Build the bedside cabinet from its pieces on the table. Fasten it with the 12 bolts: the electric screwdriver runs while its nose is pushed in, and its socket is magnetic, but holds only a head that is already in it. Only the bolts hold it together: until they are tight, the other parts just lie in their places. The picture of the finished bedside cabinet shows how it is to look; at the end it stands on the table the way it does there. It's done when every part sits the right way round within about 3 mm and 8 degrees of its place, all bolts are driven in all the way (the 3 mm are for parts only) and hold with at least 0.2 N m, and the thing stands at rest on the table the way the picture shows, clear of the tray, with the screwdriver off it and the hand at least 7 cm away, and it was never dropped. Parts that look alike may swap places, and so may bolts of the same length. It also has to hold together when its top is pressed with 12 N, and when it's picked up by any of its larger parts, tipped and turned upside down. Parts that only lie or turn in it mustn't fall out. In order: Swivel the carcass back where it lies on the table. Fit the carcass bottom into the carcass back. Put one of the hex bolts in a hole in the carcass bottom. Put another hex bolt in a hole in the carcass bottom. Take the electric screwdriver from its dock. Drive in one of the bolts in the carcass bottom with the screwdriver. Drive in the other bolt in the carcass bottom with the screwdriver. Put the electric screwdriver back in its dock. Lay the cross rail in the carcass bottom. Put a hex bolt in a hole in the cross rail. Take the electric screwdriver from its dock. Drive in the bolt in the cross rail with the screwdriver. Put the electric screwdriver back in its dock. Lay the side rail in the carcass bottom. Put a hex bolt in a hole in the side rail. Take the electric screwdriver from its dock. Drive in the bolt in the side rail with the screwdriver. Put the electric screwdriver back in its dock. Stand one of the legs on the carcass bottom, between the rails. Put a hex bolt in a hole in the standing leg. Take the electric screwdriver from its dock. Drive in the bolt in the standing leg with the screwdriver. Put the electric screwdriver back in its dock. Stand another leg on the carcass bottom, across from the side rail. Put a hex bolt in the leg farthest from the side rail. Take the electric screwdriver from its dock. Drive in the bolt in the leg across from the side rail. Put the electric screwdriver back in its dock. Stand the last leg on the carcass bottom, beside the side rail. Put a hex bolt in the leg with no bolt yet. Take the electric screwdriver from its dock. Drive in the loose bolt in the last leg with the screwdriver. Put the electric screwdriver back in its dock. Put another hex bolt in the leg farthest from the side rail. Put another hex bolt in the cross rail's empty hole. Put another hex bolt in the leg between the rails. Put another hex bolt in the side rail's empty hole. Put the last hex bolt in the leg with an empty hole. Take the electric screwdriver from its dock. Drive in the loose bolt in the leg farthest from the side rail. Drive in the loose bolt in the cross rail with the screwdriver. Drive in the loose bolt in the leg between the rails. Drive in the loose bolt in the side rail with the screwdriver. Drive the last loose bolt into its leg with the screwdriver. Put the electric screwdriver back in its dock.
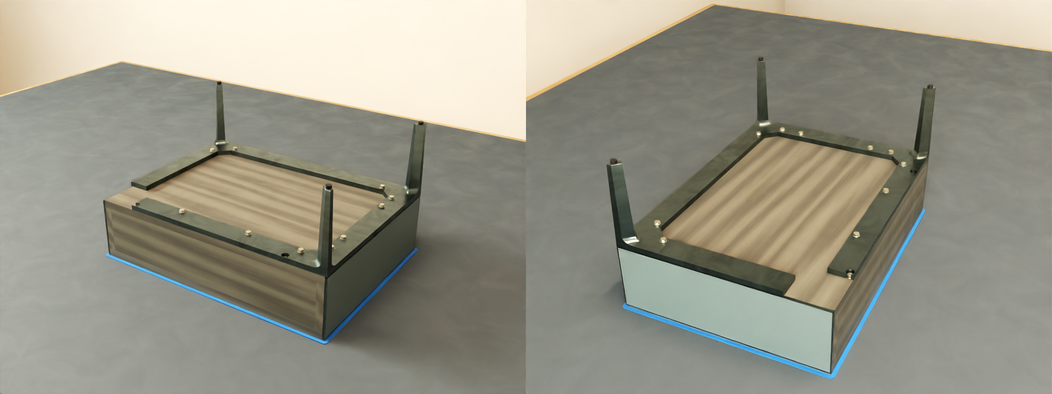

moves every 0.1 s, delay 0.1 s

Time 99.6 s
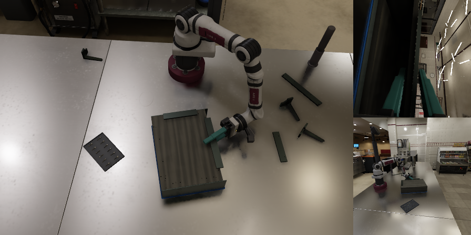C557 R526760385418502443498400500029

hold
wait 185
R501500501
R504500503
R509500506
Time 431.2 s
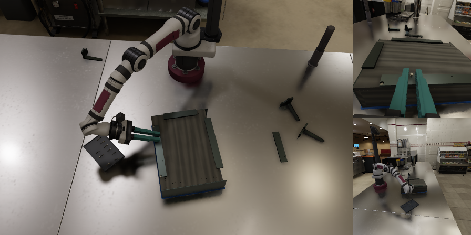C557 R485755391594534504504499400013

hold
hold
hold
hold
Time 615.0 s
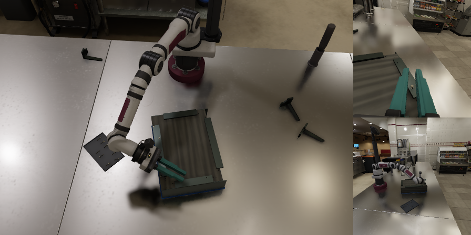C557 R511745349587537468468493406013

R537469512499489506500
R541469514499488507500
R543469515499487507500
R542471516499486508500
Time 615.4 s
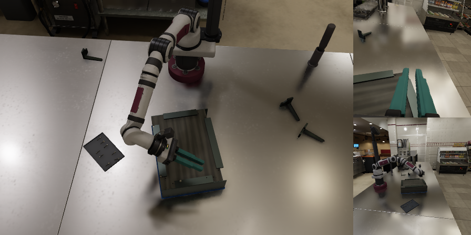C557 R527732354587545481484489402013

R541473518499486508500
R541475519499485508500
R543476520498485508500
R545477522497484508500
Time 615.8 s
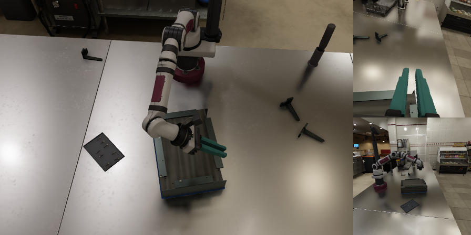C557 R544722362583555497505486401013

R545478525497484508500
R543479527497484508500
R543480528496483508500
R543482529495483508500
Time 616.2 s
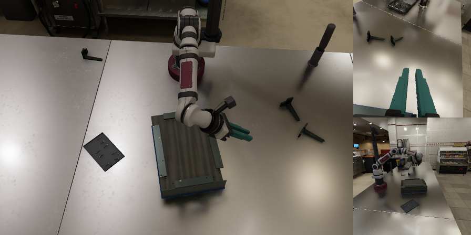C557 R563713373575565512530484406013

R542485530495483508500
R540487529494483508500
R539489528494483507539
R536491528494483507500
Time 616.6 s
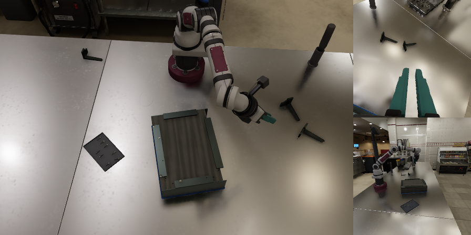C557 R580707385562575522553481418013

R535492529494483507500
R532492529493483506500
R530492529493484505500
R529493530493484505500
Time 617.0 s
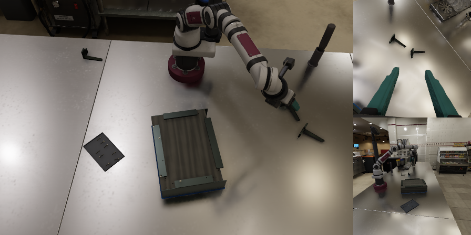C557 R593704397548583528573480435052

R529494531492483505500
R528494533492483505500
R527494533491483504500
R526495532491484504500
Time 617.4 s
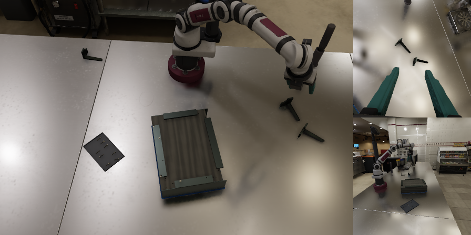C557 R604702409536589527587479454052

R526495530492484504500
R526495531492484503500
R526495532491483502500
R524495534491483502500
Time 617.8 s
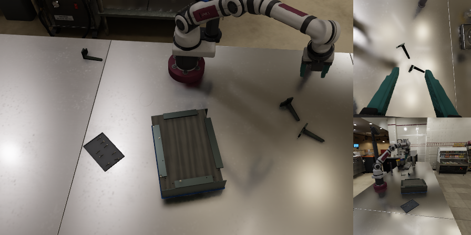C557 R616700423524595521596480482052

R522495534491483502500
R521496534491484501500
R521497535491484501500
R520497536491483500500
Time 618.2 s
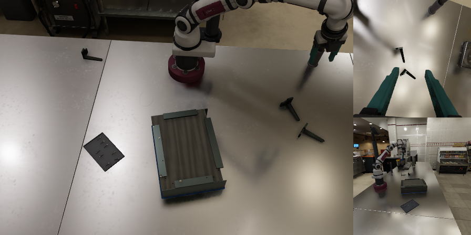C557 R625698438517598513598482509052

R520498536491483500500
R520500536491483499500
R520502536491483499500
R519504537491484498500
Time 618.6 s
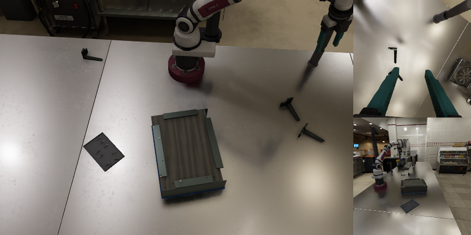C557 R632698451515599504593484532052

R518507538491484498500
R518511538491483498500
R518513537491483497500
R518514539491483497500
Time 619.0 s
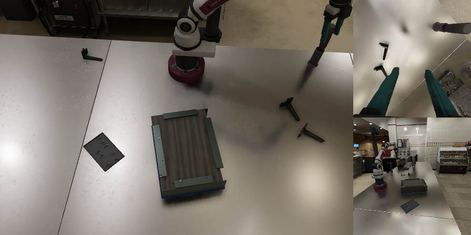C557 R641702469518598493581489558052

R517514542492484496500
R516517544492483496500
R514519544492483496500
R513522545492483495500
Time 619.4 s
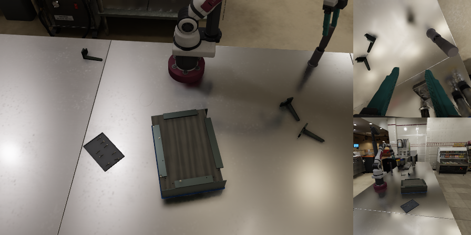C557 R647708484524596487566494575052

R513524546493484495500
R513526542494486495500
R513528535495488496500
R512529524497491497500
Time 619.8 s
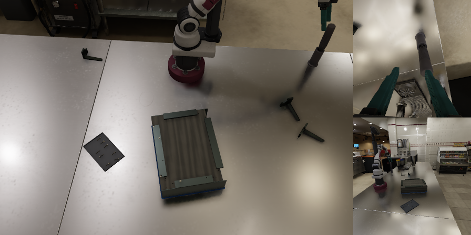C557 R653718502534593483548499588052

R511528515498493498500
R509523507
R507516501
R505508498
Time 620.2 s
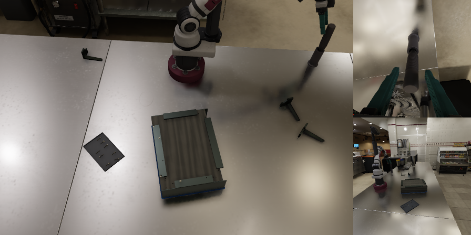C557 R657729508537591483541501591052

R502503498
hold
hold
hold
hold
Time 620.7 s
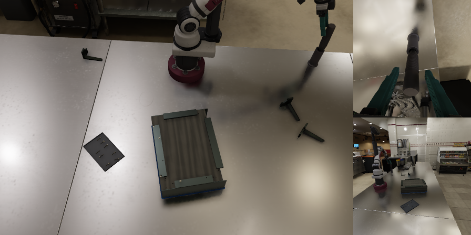C557 R658730507537591483541500591052

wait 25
R502503499
R505508498500499499500
R508514497500498498500
R512522496500497498500
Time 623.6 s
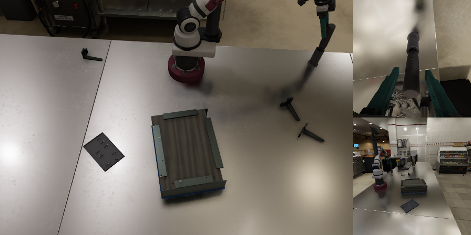C557 R659732507538591483540500592052

R514526496500497498500
R513524496500498497500
R510519496
R506513497500499499500
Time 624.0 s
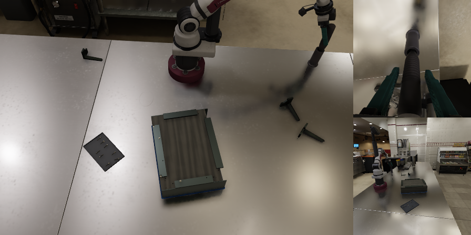C557 R665743505541590484537499593052

R503507498
hold
hold
R500500501500500500460
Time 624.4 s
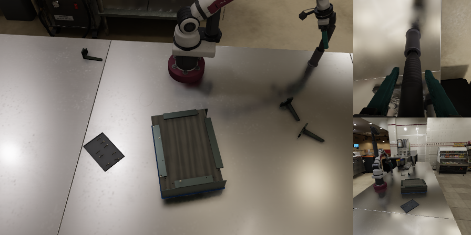C557 R665745504542590485536499593052

R500500501500500500460
R500500500500500500460
R500500500500500500464
hold
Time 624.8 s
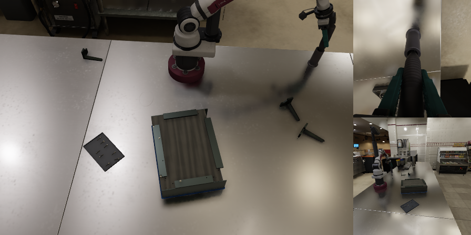C557 R665745504541590484537499593032

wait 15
R500499501
R500497501
R500492501
R499485499
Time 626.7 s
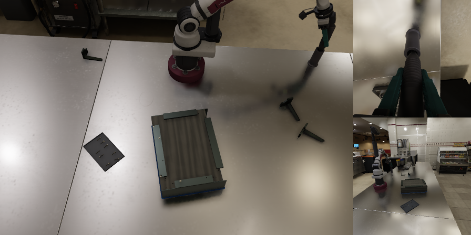C557 R665744505541590485536499593032

R498476499
R499468500
R500460500
R500455499
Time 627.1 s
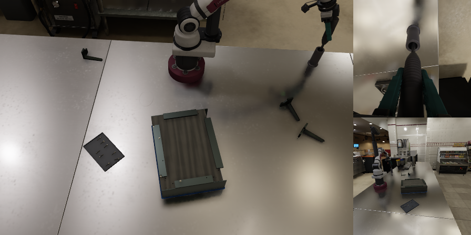C557 R665734505541590485536499593032

R500455494
R500462487499501500500
R500473475499502501500
R499485462499503502500
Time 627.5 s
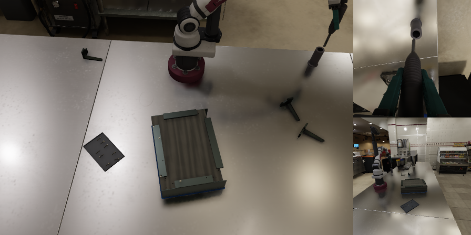C557 R665717501541590484537499593032

R498495452500503502500
R498501446500503502500
R496502445500504502500
R492502446499504502500
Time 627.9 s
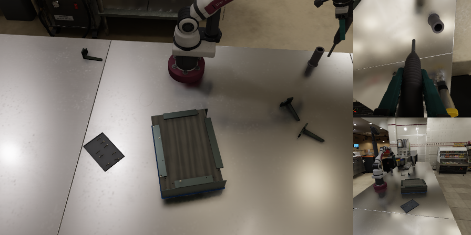C557 R664715481537591483541500591032

R489502448499504502500
R488502447499504503500
R486500446500504503500
R484499447500503502500
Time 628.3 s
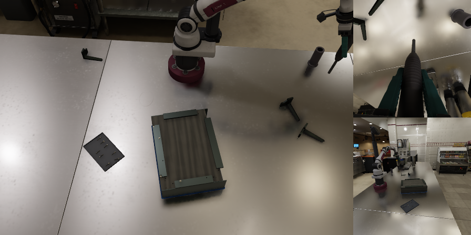C557 R659716458533592481546502589032

R480497449500503501500
R476497449500504502500
R474498449500504502500
R475499450500503502500
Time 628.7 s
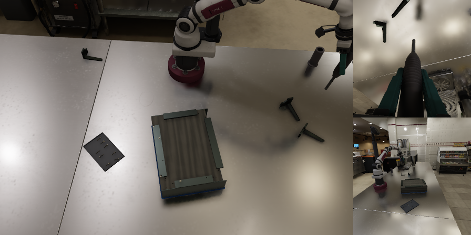C557 R649716434530593480550502586032

R474499450500503501500
R471499452501503501500
R468499453501504501500
R467499454500504501500
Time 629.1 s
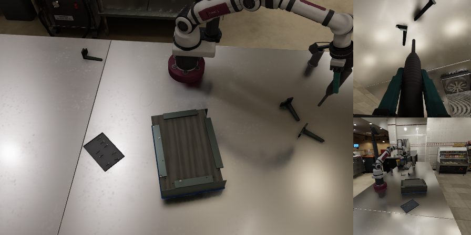C557 R639716416528594481553502585032

R467500455500503501500
R466501456500503501500
R464502458501503501500
R462501459500503501500
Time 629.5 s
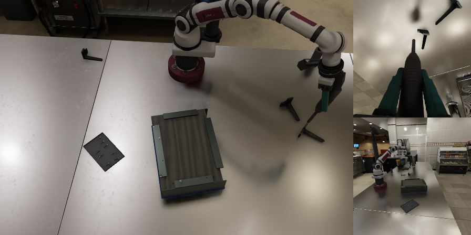C557 R623716395526594480557501582032

R461501461500503500500
R461500463500503500500
R459499464500503500500
R457500466500503500500
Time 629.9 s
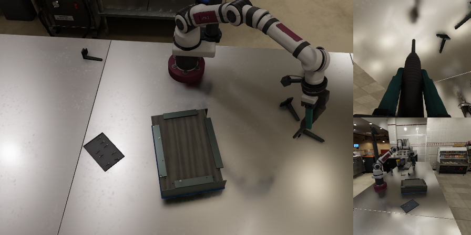C557 R606717379526594480561500580032

R454500467500504500500
R452500469
R451499471500503500500
R453499473500503500500
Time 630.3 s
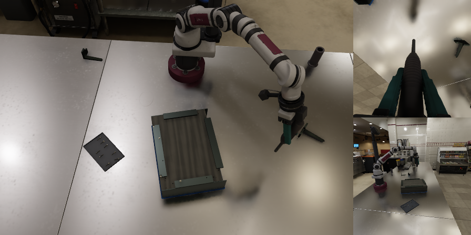C557 R587717366526594479564499577032

R453499474500503499500
R452499476499503499500
R450498478499503499500
R447497481499503500500
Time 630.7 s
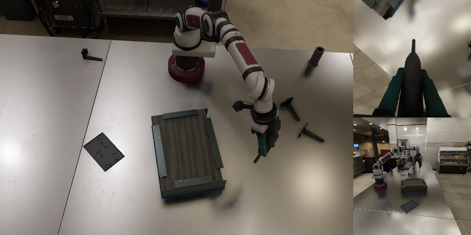C557 R569717357527594478567499575032

R447498483499503500500
R449499484499503500500
R449500485499503499500
R448499487498503499500
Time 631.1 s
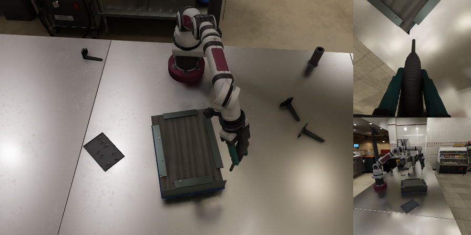C557 R544716349527593476570498572032

R446498489498503499500
R445497492498503500500
R446498495498503500500
R449500498498503500500
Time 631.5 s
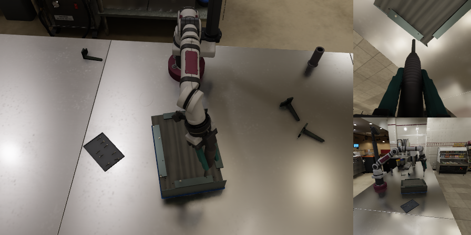C557 R522716345527592472573500569032

R458504499499502500500
R469507500499502500500
R480508500
R491506500
